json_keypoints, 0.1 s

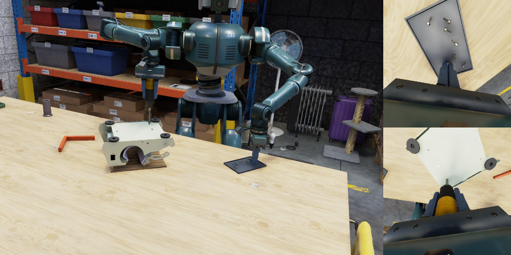R 434 -282 247, -1 -1 -100, -1 -100 1, 35. L 510 158 20, -1 0 -100, -100 3 1, 2. Base. Camera 1680 -133 579, -94 2 -35, 0 100 6
{"right": {"points": [435.0, -281.1, 367.4, 434.4, -254.5, 247.3, 434.1, -309.2, 247.6]}, "left": {"points": [511.3, 158.0, 140.3, 499.6, 158.6, 20.4, 521.2, 158.0, 20.3]}, "base": [0.0, 0.0, 0.000]}

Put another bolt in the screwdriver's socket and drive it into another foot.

{"right": {"points": [434.4, -281.1, 368.7, 434.4, -271.5, 248.7, 434.3, -291.6, 248.8]}, "left": {"points": [511.2, 157.9, 152.0, 500.3, 158.4, 32.0, 520.4, 157.9, 31.9]}}
